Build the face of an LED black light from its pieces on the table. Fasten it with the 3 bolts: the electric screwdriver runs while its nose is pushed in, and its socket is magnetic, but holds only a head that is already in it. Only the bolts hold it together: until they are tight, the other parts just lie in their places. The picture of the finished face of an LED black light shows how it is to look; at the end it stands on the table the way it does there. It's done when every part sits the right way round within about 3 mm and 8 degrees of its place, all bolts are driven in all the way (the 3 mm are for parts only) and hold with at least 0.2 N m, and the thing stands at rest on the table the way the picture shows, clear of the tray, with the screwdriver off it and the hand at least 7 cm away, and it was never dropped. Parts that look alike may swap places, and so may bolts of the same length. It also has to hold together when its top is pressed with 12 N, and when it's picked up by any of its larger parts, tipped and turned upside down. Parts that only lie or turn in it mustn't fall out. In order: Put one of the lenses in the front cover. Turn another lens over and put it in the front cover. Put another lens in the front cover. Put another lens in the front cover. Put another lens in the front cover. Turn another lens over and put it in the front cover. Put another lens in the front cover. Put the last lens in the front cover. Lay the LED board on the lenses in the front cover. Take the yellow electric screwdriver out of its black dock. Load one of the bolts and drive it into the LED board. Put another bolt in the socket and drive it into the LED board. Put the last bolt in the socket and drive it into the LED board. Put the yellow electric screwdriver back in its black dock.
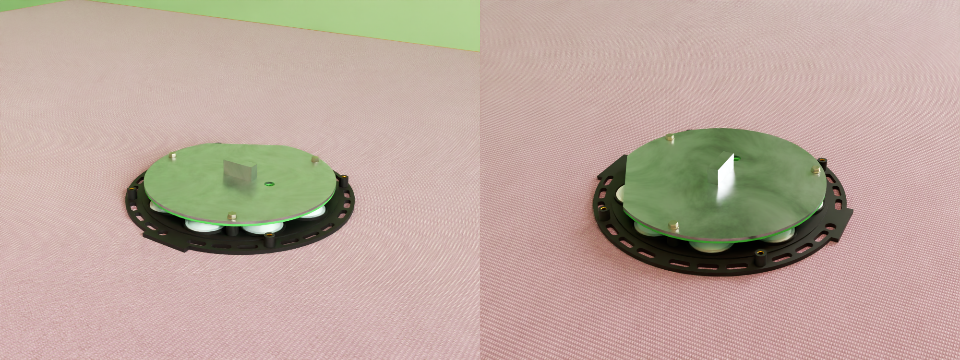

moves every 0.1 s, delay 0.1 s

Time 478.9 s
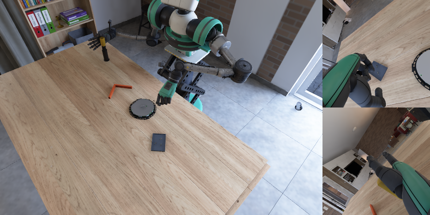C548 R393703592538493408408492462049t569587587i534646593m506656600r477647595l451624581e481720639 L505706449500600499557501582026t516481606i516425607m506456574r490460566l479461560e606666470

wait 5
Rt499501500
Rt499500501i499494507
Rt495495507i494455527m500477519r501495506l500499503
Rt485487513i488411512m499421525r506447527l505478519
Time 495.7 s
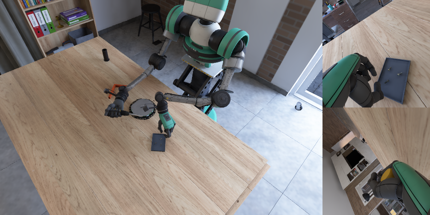C548 R432712430498437423477576439000t536565602i520535572m505534570r491531566l479530563e493709547 L506742418484598487436500577006t517469606i518438608m506456574r490460566l479461559e582698450

Rm501510489
R500499500501500499500
hold
hold
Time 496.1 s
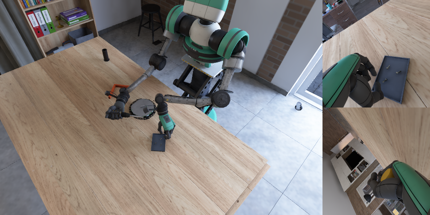C548 R432713429495437422479577439000t536565602i520535572m506534570r491531566l479530563e493709546 L505743418484598487436500577006t517469606i518438608m506456574r490460566l479461559e582698450

Rm500510489
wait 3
R500499500500500499500
Rm499510489
hold
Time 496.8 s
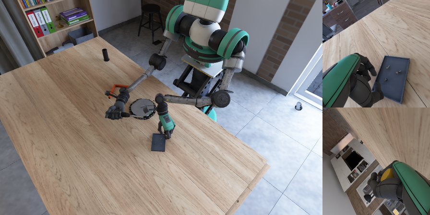C548 R432713429495437422480577439000t536565602i520535571m505534570r491531566l478530563e493709546 L505743418484598487436500577006t517469606i518438608m506456574r490460566l479461559e582698450

hold
hold
Rl499510482
hold
Ri501508483
Rt497507495
hold
hold
Rl500511482
Rm500510489
hold
hold
hold
hold
Ri502508484
hold
Rt498506497
Rm501510490
hold
hold
hold
hold
Rm500510489
hold
hold
hold
hold
Rm499510489
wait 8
Rl500511482
Rm500510489
hold
hold
Rt497507495
hold
hold
L498503499t500498499i500502499
L495509498t501496498i501504498m500500498r500500498l500500499
Rt497506497 L495512497t501493497i501506497m500500497r500500497l500500497
